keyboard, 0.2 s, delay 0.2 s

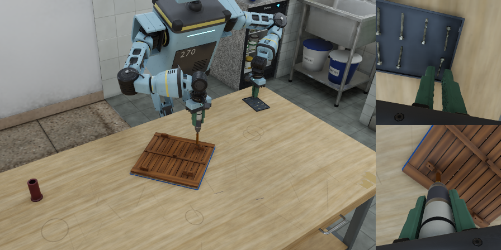R 71 972 1425, 1 100 -1, -82 0 -57, 31. L 428 1116 1939, 1 100 0, -43 0 90, 12. Base. Camera 1143, 1 57 82, 100 -3 0

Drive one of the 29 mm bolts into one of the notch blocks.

R> a1 f3 w1 x30
